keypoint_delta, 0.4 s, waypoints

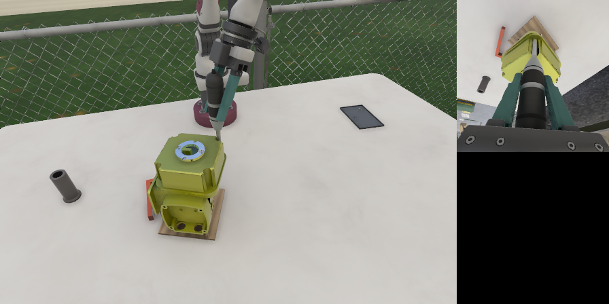R -39 291 472, -33 91 -25, 59 -1 -80, 36. Camera 561, -2 65 76, 100 4 0

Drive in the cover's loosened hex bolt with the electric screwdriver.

R500501499523501472480501529
